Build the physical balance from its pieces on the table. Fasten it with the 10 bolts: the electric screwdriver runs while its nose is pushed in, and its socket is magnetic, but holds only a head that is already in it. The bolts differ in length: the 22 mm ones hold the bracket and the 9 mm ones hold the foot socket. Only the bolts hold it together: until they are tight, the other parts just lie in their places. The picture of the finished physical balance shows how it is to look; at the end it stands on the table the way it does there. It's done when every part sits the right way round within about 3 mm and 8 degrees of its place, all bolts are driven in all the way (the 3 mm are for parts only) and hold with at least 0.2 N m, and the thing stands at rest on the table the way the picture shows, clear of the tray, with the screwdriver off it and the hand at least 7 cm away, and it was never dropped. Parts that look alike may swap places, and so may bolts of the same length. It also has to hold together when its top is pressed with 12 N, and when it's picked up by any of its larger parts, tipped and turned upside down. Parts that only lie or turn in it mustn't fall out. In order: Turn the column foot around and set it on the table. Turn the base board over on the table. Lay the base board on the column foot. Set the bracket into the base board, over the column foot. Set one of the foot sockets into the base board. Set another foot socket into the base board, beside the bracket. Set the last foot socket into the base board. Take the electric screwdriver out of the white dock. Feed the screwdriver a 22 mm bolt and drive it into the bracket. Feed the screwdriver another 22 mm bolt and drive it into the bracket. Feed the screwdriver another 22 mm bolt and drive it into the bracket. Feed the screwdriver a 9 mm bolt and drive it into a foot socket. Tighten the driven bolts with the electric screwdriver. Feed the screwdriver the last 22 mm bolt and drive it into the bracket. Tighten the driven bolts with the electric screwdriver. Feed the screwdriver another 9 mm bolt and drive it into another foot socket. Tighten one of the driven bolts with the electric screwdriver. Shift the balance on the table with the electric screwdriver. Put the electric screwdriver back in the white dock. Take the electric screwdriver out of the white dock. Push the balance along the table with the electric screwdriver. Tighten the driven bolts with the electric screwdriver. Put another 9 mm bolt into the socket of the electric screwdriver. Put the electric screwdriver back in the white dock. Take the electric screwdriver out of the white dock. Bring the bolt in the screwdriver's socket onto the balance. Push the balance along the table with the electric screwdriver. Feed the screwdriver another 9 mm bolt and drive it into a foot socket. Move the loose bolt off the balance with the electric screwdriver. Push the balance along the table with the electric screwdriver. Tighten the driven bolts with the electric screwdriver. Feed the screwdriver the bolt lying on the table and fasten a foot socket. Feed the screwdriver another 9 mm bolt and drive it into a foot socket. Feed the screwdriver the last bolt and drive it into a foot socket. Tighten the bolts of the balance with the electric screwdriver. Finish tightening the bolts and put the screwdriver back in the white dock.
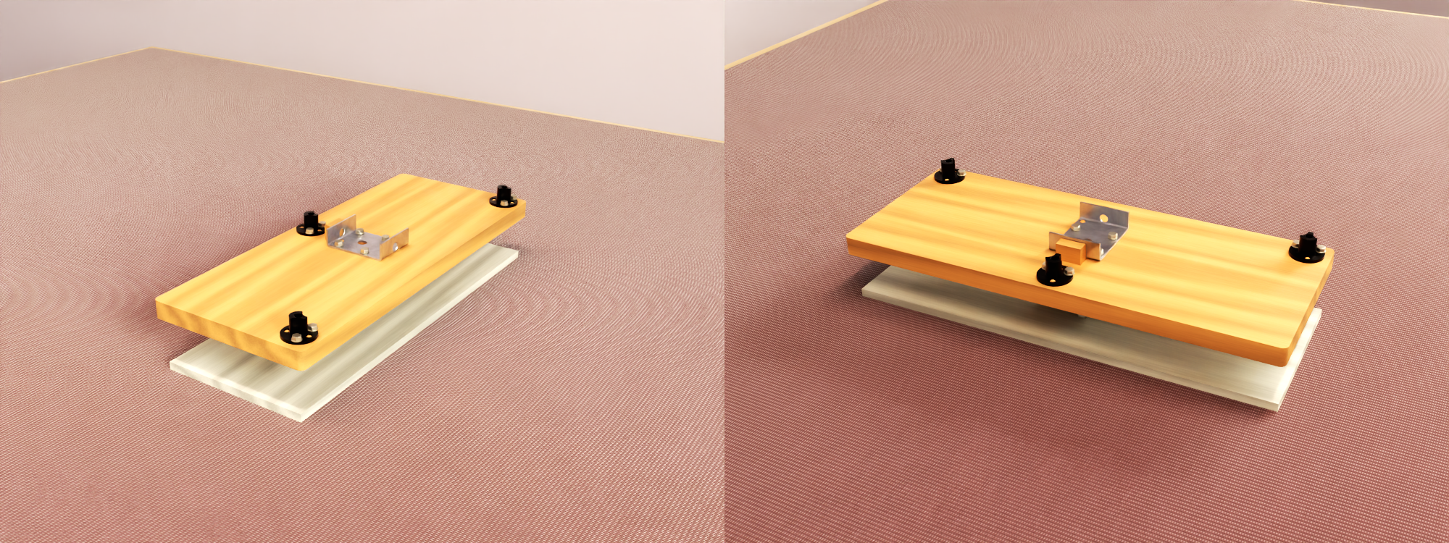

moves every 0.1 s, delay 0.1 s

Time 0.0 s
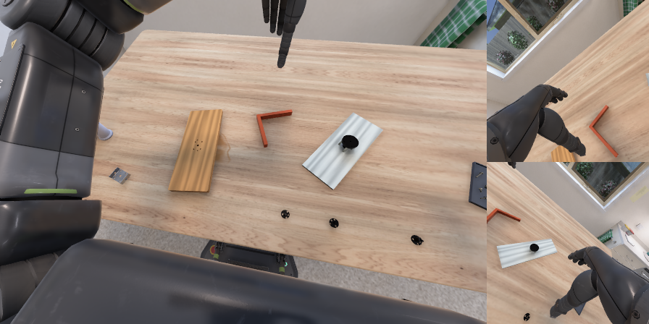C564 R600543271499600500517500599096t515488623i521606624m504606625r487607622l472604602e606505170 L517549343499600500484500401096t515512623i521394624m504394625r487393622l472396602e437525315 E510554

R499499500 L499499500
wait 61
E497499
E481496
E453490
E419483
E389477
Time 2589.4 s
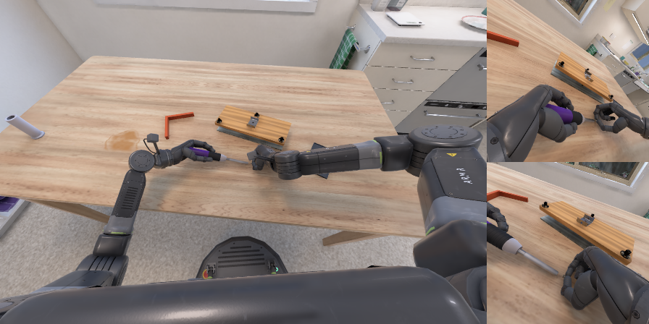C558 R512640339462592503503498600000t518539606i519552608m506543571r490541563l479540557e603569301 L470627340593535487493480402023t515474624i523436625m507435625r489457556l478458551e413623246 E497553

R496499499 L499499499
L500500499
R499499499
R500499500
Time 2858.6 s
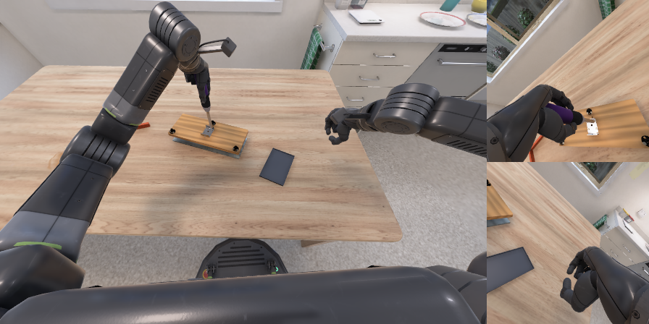C558 R566599336499600500495500600001t517535606i518559607m506543574r490540566l479539560e629544263 L466584369495600494503494400023t514473624i523436625m506435625r490457557l478458551e417575304 E497553

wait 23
L499499499
L499501499
L499504499
L499505499
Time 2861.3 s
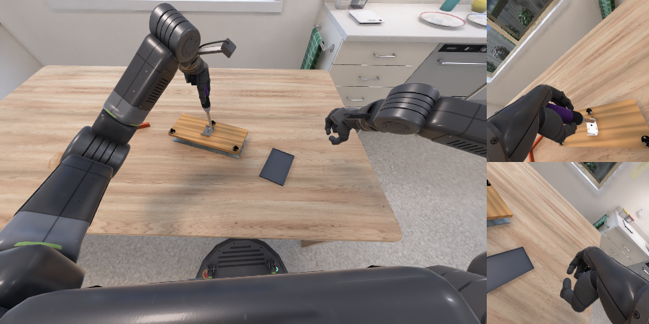C558 R566600336499600499495500600001t517535606i518559607m506543574r490540566l479539560e629544263 L466586369495600494503494400023t514473624i523436625m506435625r490457557l478458551e416576304 E497553

L499504500
L499503500
L499502499
L499501499
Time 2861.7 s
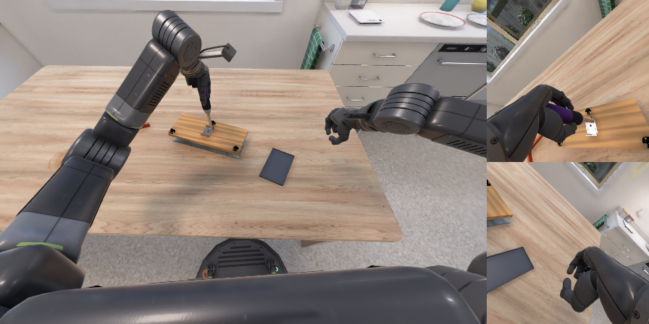C558 R566600336499600499495500600001t517535606i518559607m506543574r490540566l479539560e629544263 L466588370495600494503494400023t514473624i523436625m506435625r490457557l478458551e416577303 E497553

L499500499
Lt502477492
hold
hold
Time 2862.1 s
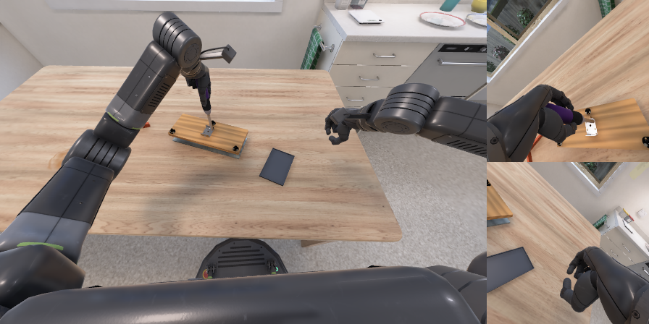C557 R572595337499600500494500600001t517535606i518559607m506543574r490540566l479539560e636539264 L472583370496600494504494400023t514473624i523436625m506435625r490457557l478458551e423572303 E497553

hold
Lt502475492i498513496
L499503499501500500500t502470489i498515495m500516494
L499508499t503469488m500516493
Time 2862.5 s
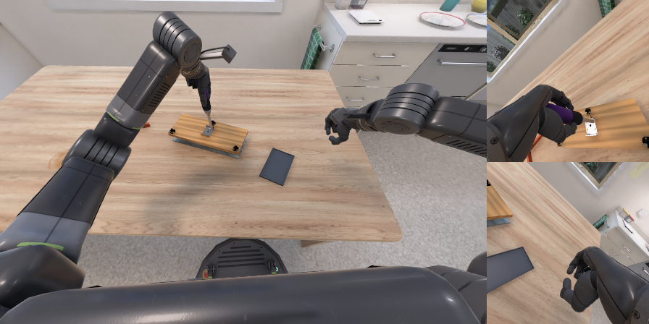C557 R572595337499600499494500600001t517535606i518559607m506543574r490540566l479539560e636539264 L472583370495600494504494400023t514473624i523436625m506435625r490457557l478458551e423572303 E497553

L499511499
L499511499
L499510499
hold
